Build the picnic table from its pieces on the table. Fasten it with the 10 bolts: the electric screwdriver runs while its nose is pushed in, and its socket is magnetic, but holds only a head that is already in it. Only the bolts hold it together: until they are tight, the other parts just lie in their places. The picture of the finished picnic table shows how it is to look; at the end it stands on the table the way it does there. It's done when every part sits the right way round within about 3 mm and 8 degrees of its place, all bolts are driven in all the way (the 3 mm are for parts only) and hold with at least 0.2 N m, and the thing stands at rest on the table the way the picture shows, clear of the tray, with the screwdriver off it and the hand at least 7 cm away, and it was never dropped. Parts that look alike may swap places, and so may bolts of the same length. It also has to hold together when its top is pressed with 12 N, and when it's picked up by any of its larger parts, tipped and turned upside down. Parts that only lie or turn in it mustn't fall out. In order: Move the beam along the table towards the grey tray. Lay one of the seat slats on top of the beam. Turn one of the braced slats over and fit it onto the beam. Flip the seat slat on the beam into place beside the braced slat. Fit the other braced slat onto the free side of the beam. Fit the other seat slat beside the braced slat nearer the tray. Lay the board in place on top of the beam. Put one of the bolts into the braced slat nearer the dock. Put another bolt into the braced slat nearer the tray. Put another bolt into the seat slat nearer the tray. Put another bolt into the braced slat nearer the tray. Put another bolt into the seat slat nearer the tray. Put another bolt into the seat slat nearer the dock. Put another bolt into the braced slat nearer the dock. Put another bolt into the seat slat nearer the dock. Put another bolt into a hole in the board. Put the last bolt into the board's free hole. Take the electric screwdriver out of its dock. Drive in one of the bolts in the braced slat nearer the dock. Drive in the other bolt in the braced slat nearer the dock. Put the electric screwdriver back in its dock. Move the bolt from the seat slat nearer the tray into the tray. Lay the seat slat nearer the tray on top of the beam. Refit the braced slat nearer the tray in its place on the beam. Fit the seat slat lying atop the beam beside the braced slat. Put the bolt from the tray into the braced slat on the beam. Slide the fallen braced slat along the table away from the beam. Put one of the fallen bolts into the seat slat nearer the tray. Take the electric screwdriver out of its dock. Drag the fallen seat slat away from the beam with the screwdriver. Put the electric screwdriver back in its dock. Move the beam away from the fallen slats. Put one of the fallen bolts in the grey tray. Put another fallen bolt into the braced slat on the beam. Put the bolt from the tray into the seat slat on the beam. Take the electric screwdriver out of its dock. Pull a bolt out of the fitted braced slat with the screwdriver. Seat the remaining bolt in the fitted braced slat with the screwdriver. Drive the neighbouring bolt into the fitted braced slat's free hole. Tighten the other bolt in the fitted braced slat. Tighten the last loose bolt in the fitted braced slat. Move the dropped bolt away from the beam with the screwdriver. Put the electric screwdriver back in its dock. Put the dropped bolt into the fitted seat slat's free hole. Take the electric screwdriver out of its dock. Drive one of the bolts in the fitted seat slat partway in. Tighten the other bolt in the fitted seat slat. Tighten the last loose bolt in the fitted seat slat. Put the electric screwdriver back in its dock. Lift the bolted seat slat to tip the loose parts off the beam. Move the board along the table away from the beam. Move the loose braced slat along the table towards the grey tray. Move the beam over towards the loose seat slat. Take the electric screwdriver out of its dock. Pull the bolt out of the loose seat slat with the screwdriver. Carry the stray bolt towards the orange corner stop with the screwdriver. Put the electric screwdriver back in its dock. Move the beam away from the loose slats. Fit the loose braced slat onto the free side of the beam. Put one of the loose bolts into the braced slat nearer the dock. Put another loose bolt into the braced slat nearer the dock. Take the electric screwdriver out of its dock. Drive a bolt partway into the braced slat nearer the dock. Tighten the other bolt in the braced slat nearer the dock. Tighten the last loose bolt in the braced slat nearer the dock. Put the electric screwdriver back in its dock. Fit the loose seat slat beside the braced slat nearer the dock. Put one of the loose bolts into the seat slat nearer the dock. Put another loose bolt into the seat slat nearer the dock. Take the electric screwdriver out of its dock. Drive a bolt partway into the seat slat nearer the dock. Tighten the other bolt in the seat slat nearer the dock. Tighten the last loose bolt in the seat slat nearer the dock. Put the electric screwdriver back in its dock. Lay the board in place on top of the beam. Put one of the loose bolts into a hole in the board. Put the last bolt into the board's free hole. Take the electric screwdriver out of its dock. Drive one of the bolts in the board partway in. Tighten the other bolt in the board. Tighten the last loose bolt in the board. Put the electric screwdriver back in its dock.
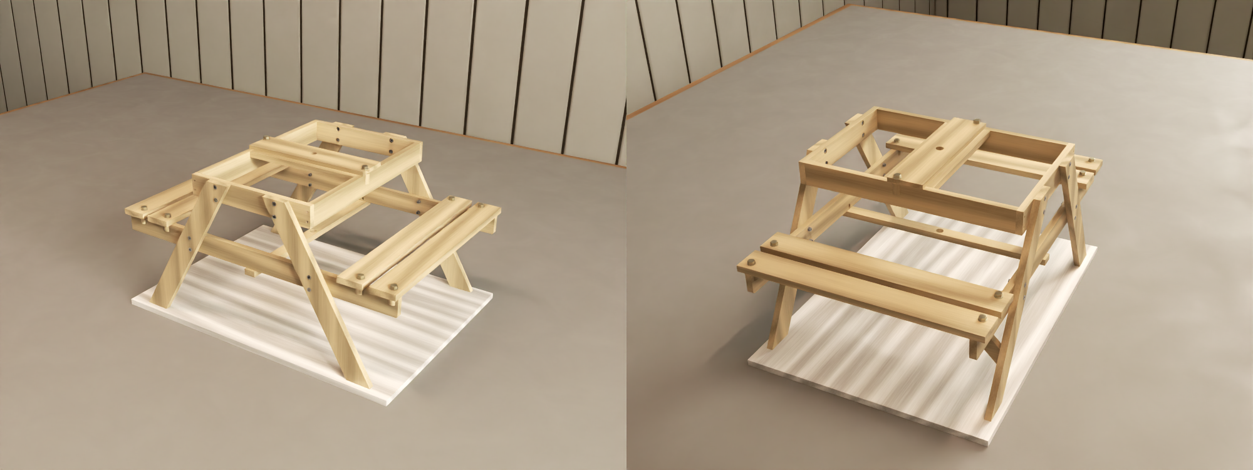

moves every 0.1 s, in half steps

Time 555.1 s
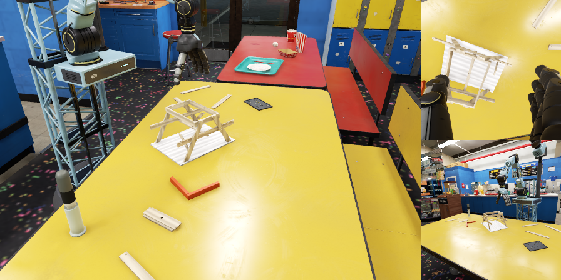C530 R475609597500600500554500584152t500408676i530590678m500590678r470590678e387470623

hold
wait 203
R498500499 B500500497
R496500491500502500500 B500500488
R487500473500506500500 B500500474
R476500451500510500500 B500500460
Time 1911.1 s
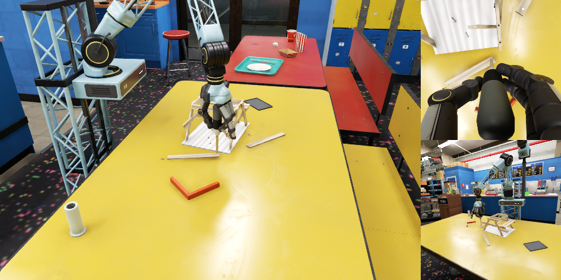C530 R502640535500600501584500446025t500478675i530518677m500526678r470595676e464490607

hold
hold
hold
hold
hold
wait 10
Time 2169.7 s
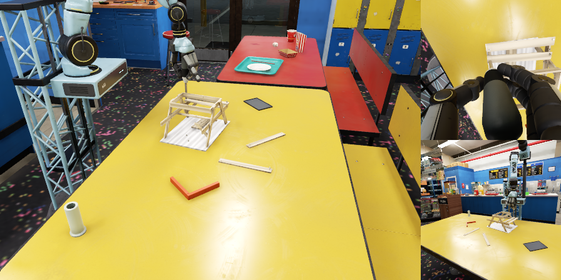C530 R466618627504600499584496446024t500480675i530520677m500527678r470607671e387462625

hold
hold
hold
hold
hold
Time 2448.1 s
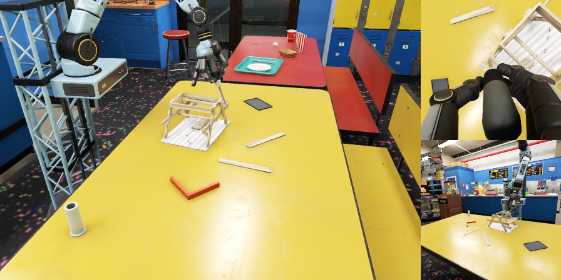C530 R505621623526593475407517468024t500479675i530519677m500526678r470607671e403479661

R499492502e492504519
R499488502501502503500
R505482496503502506500e502498496
R507478490507500508500
R507476490507500508500
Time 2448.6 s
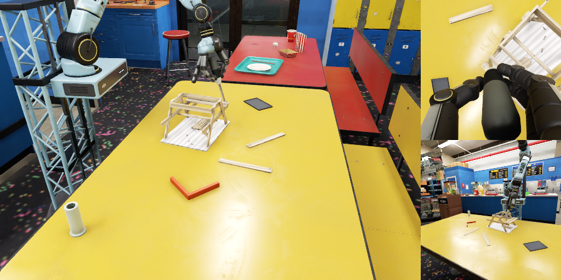C530 R506617622522595478406514469024t500479675i530519677m500526678r470607671e403479661

R506480494505500507500
hold
hold
hold
hold
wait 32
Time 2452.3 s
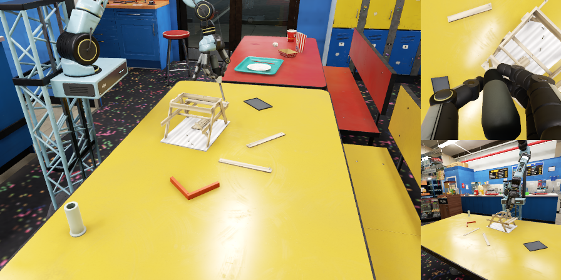C530 R506616622519596479406512469024t500479675i530519677m500526678r470607671e404478658

R500494500
R500484500
R499472497
R494458494
R488448484
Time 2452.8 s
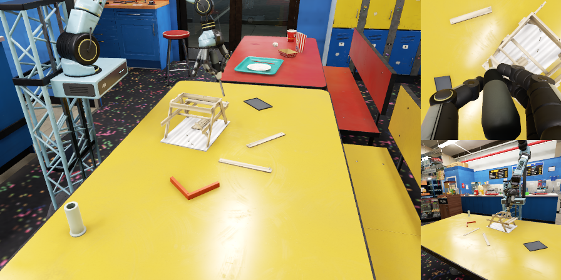C530 R506611621519596479406512469024t500479675i530519677m500526678r470607671e401476656

R478446465501502503500
R467452448502504505500
R454464430502506508500
R444474422502508508500
R440482422502508508500
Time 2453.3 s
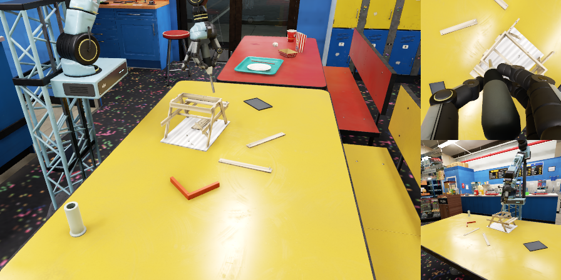C530 R494599605514597481404508474024t500479675i530519677m500526678r470607671e392468645

R436488425504506509500
R434494428504506509500
R431498434506508510500
R424504439506508510500
R419510443506508510500
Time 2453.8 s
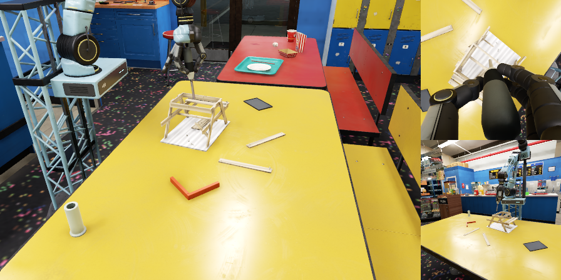C530 R475599586505599486402502480024t500479675i530519677m500526678r470607671e385462631

R418518449509506509500
R420524455509506509500
R419530461510506510500
R419536468511506508500
R430538474510506507500
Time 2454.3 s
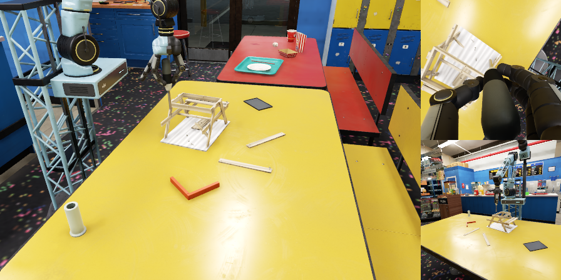C530 R452608576497600496401497485024t500479675i530519677m500526678r470607671e380460620

R442538481508504506500
R461534488504502505500
R477528492504502502500
R491518495
R498510499
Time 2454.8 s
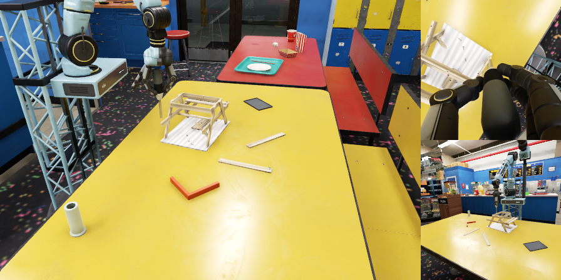C530 R445616573495600501401495487024t500479675i530519677m500526678r470607671e386461619

R500504500
hold
hold
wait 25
R499500497
R499502497
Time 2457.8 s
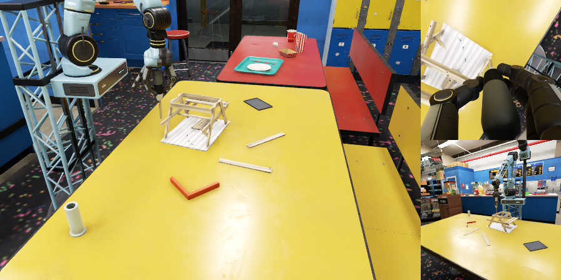C530 R445617573495600500401495487024t500479675i530519677m500526678r470607671e387461620

R499500497
Rt500525489
hold
hold
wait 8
R502500501
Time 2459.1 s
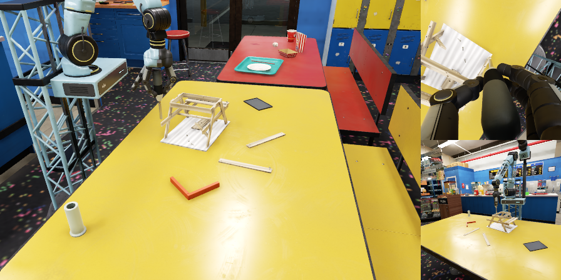C530 R445617573495600500401495487024t500479675i530519677m500526678r470607671e387461620

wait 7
Rm500480493
hold
hold
hold
hold
R500500500
hold
R500500500500504500500
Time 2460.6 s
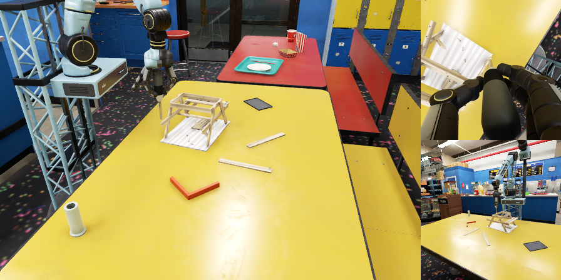C530 R445617573495600500401495487024t500479675i530519677m500526678r470607671e388462620

R503500499500522500500
R504500500500540500500
R505498498499548502500
R504498497500542500500
R500498500500500500500
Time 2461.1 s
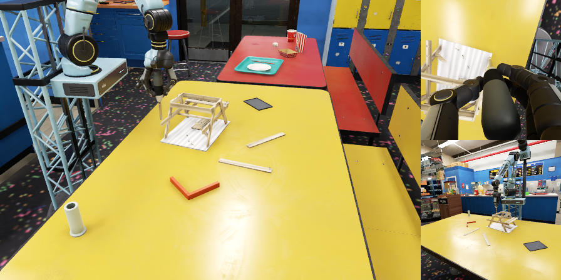C530 R446618573495600502402494519024t500479675i530519677m500526678r470607671e392463624

R496498500500452500500
R493498501500430500500
R493498501500428500500
R495498502500428500500
R493498501498438499500
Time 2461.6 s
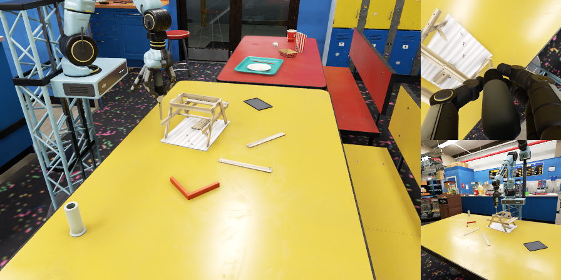C530 R445618573494600500405495470024t500479675i530519677m500526678r470607671e387461618

R497498501500484500500
R504498500500532500500
R509498500500554500500
R507498499500554500500
R503498499500534500500
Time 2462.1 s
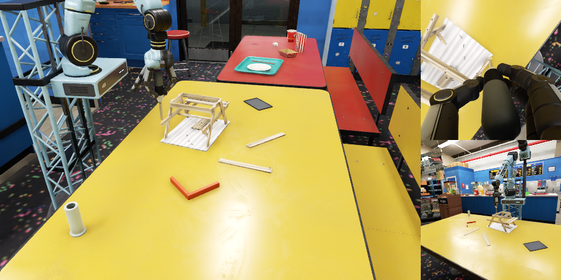C530 R445618573495600500402495482024t500479675i530519677m500526678r470607671e389462620

hold
hold
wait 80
Rt500525488
hold
hold
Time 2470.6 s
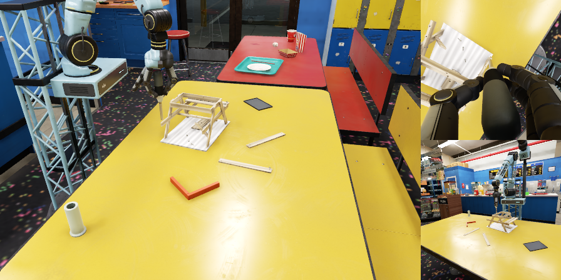C530 R445618573495600501401495487024t500480675i530519677m500526678r470607671e389462620

R500496500
R500490500
R497482496
R494476490
R491476484
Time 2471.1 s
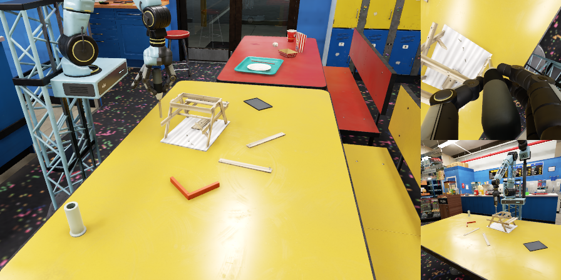C530 R445614572495600501401495487024t500480675i530519677m500526678r470607671e385461619

R487480473
R486486467
R488490471
R492494480
hold
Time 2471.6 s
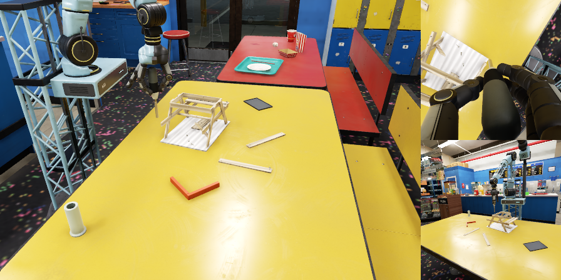C530 R442612565495600501401495487024t500480675i530519677m500526678r470607671e382459615

R499498497
hold
hold
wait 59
R503492506500494500500
R506484514500486500500
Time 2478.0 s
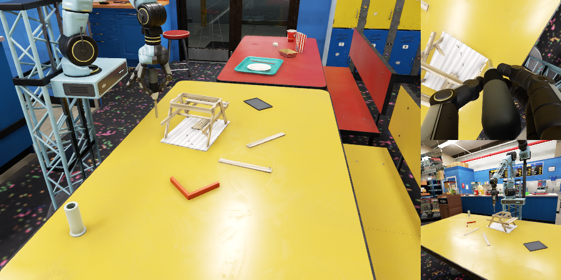C530 R442611566495600501401495485024t500480675i530519677m500526678r470607671e381459615

R512474529498474499500
R517466541498462499500
R522464553500448500500
R524466561500440500500
R526472566500438500500
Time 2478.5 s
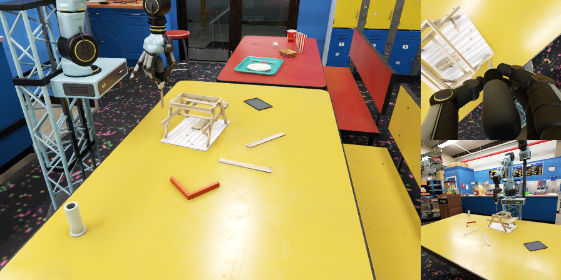C530 R447603577495600497415495448024t500480675i530519677m500526678r470607671e368457607

R526480566500436500500
R527486564500436500500
R526490566500436500500
R526492566500438500500
R526494566502438501500
